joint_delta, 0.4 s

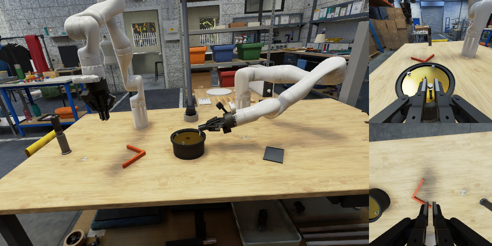R joints 0 20 5 93 -2 67 2, 491 -358 252, 0 0 -100, -7 -100 0, 8. L joints -43 84 -62 121 -26 19 133, 393 48 121, -7 -96 -25, -100 8 -3, 13. Camera 1205 -25 501, -92 -2 -40, 1 100 -7

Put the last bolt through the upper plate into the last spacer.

R500500500500500500500501 L500507503498504500503487
